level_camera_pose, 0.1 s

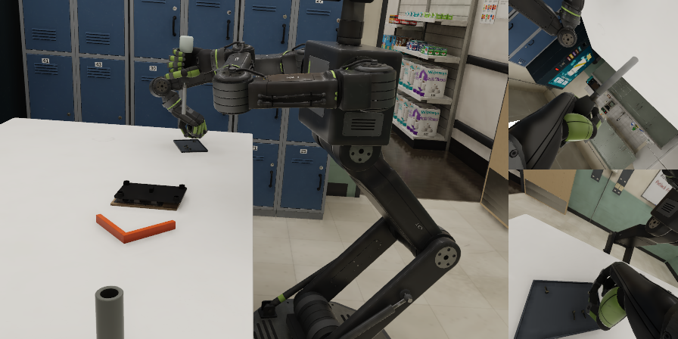R -180 470 1713, 6 98 16, 99 -4 -13, 0, tips 18 40 106, 19 53 108, 7 45 64, -10 42 58, -22 41 52. L -236 187 1390, -82 5 -57, 55 -16 -82, 0, tips 35 -65 102, 20 -37 69, 5 -36 69, -9 -31 66, -21 -29 65. Base. Camera 507, 2 31 95, 100 -7 0
R455618678506598516599496487000t500500500i500500500m500500500r500500500l500500500 L441547597418505443555484418000t500500500i500500500m500500500r500500500l500500500 B500500500

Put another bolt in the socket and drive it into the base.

R455617671507598516599496487000t500504498i501497498 L441547598418506443555484418000t498495497i502492487m499493488r499489484l499488482
